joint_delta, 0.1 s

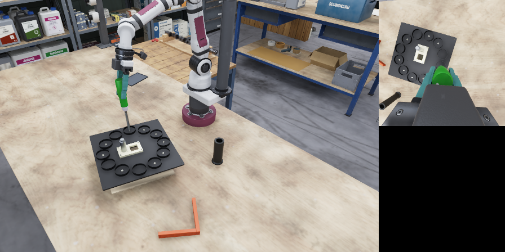R joints 13 3 112 -6 57 -27, 375 -56 262, 29 6 -95, -10 -99 -10, 34. Camera 798 796 810, -54 -58 -61, -74 67 1

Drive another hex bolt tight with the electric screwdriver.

R476500503472491541490
